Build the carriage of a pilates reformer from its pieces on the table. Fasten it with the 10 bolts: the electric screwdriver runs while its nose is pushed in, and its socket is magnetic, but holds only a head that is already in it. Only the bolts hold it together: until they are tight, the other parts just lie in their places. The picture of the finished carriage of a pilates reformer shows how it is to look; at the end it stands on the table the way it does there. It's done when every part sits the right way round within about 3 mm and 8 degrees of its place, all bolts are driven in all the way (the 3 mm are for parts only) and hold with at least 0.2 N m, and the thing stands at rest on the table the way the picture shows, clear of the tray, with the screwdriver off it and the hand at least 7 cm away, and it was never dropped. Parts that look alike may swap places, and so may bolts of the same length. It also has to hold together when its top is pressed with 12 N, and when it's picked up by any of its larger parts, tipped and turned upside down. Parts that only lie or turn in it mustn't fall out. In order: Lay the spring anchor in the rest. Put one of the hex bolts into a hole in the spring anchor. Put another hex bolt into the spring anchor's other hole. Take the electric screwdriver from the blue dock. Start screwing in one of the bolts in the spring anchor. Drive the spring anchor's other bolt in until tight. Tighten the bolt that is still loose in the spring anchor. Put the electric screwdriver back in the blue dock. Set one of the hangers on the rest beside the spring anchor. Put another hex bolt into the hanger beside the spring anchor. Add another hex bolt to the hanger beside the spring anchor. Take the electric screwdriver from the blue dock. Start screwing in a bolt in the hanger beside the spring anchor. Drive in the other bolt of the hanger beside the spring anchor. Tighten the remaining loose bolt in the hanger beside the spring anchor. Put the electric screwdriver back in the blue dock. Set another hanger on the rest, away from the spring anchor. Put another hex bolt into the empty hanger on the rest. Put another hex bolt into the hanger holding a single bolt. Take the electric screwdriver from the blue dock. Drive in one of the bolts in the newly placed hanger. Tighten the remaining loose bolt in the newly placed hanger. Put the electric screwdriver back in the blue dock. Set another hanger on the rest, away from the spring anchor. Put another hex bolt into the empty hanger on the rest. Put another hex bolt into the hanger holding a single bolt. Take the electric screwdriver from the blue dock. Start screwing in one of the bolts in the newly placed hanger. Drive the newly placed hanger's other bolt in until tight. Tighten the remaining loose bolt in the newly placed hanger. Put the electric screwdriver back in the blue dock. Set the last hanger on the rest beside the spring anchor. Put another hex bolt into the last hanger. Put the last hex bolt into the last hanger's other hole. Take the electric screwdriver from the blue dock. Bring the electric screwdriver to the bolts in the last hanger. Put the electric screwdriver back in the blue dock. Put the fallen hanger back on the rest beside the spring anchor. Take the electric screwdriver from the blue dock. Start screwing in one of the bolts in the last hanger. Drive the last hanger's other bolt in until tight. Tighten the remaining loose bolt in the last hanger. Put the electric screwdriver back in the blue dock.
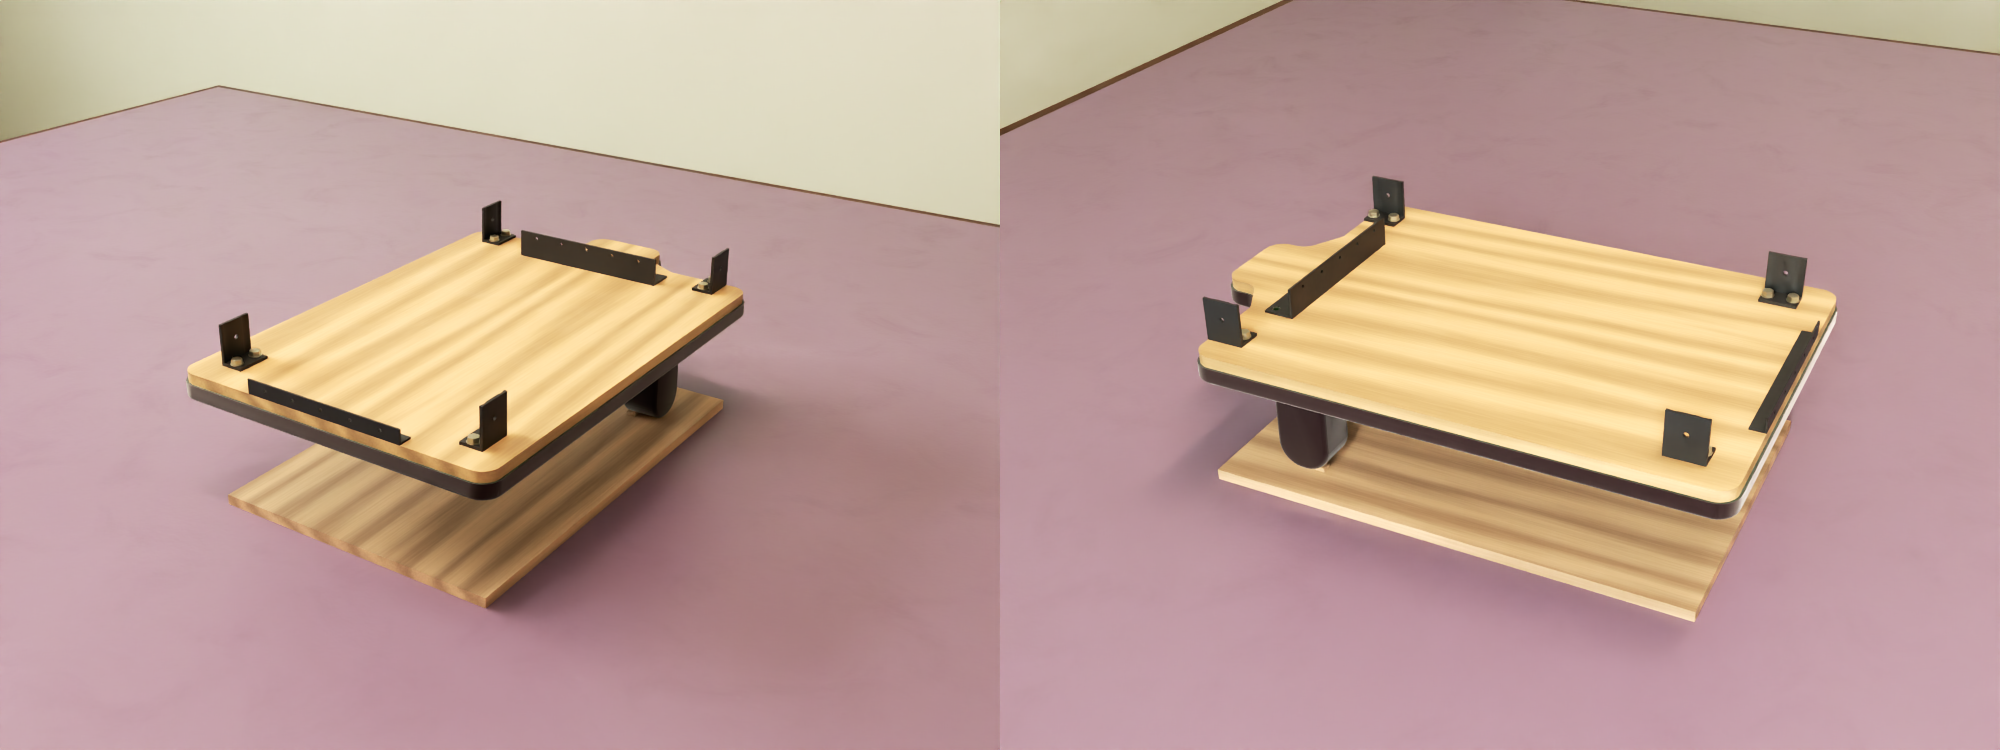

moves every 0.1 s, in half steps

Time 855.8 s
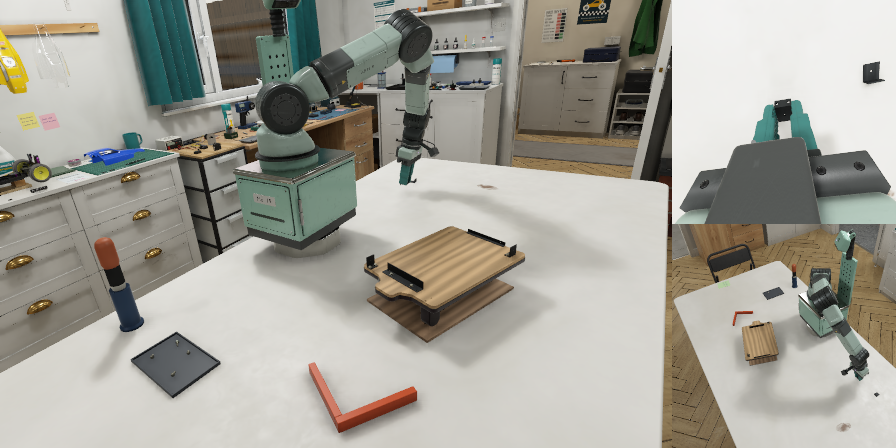C525 R552620594487599510557499582019e543501537

R540472421480518474500
R538474419478518474500
R534476421478516476500
R530476420476518476500
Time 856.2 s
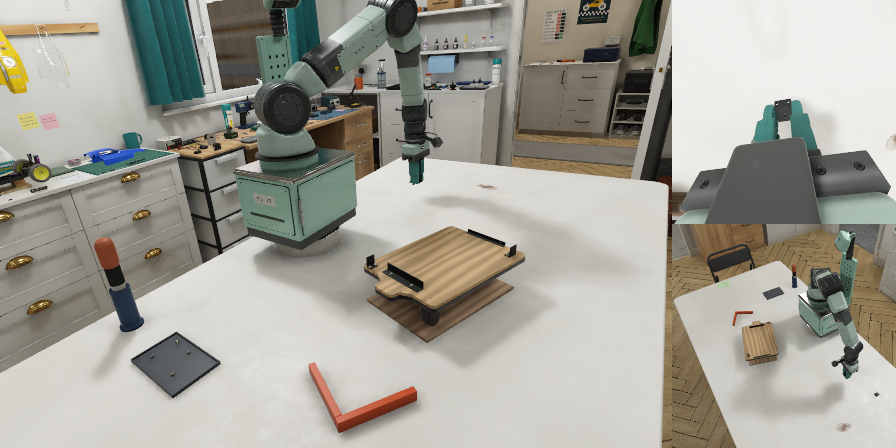C525 R560615577505600496567500574019e535488541

R528478420476518476500
R528476418474518475500
R524478418474518477500
R518480415474518477500
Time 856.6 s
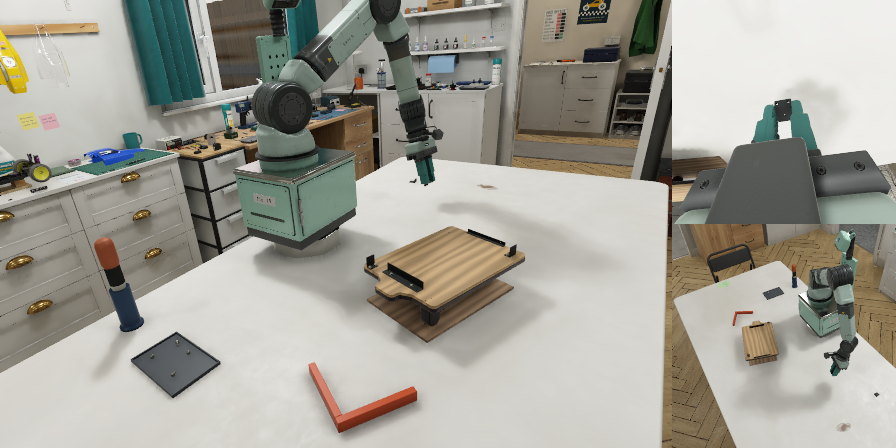C525 R565610559520595477576500565019e526482548

R516482417474516479500
R514484415472516479500
R511486411472518481500
R505486410472518481500
